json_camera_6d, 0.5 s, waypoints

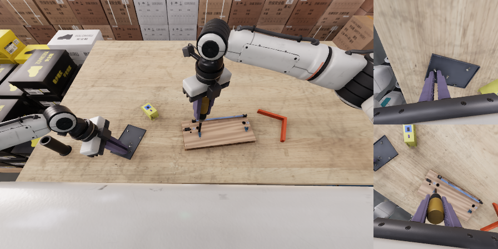R 55 -41 526, 0 51 86, 87 -42 26, 34. L -263 105 611, 30 47 83, -10 -85 52, 9. Base. Camera 597, 0 -52 -86
{"right": {"position": [0.055, -0.041, 0.526], "rotation": [-0.493, -0.747, 0.446, 0.870, -0.421, 0.257], "gripper": 0.034}, "left": {"position": [-0.263, 0.105, 0.611], "rotation": [-0.948, 0.239, 0.211, -0.100, -0.851, 0.516], "gripper": 0.009}, "base": [0.000, 0.000, 0.000]}

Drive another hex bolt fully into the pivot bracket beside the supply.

{"right": {"position": [0.055, -0.040, 0.528], "rotation": [-0.493, -0.747, 0.446, 0.870, -0.421, 0.257], "gripper": 0.024}, "left": {"position": [-0.263, 0.107, 0.614], "rotation": [-0.945, 0.243, 0.218, -0.100, -0.851, 0.516], "gripper": 0.006}, "base": [0.000, 0.000, -0.001]}
